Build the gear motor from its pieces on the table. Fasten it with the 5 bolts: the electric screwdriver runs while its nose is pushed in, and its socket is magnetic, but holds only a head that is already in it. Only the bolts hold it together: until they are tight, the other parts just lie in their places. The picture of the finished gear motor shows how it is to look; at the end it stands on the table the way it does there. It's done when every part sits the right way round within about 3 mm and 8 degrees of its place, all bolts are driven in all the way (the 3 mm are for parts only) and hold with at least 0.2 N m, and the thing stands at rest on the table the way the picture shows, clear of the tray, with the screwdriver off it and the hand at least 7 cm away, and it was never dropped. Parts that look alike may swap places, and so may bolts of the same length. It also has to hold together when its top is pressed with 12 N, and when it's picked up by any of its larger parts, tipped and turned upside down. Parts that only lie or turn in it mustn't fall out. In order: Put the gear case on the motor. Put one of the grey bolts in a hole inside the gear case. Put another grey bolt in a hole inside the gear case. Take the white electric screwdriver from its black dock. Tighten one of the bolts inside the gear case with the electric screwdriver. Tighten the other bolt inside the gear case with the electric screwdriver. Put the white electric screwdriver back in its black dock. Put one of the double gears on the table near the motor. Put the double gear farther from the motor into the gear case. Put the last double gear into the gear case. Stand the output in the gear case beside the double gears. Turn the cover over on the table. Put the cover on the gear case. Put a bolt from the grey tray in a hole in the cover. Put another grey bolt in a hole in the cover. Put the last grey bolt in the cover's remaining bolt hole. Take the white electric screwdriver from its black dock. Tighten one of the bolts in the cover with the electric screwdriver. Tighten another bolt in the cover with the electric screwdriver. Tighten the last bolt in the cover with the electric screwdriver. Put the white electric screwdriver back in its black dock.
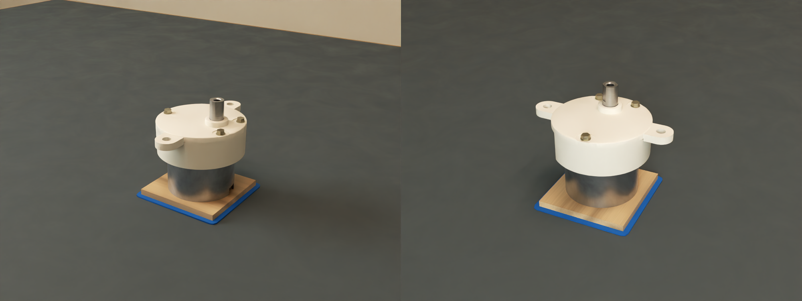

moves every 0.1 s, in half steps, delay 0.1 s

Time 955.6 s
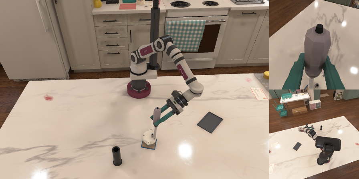C540 R517690413420551469463499593032

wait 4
R501500502
R501502502
R501504502
R501506502
R501506502
R500506500
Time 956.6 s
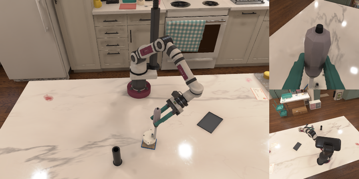C540 R517691414420551469463499593032

R500506500
R499506498
hold
R500506500
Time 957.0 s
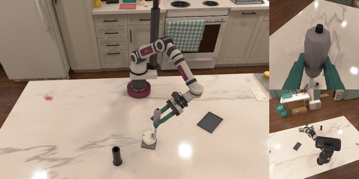C540 R517692414420551469463499593032

hold
hold
R498506501
hold
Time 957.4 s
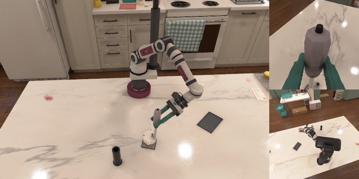C540 R517692413420551468463500593032

R501508504
hold
R501508504
R498506501
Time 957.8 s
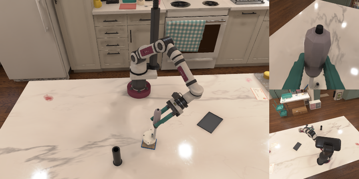C540 R517692414419550469464499593032

R497508500
R500510500
hold
hold
